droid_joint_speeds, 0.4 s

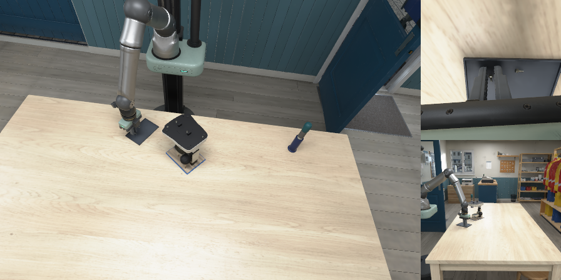R joints 4 49 -9 109 14 24 -89, 511 -95 777, -2 -1 -100, -92 40 1, 10. Torso joints 545. Base. Camera 1221 251 1788, -57 4 -82, -7 99 9

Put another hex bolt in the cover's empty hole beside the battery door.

[0.01, 0.02, 0.01, -0.01, -0.01, -0.01, -0.02, 0.91, 0.000, 0.000, 0.000, 0.000]
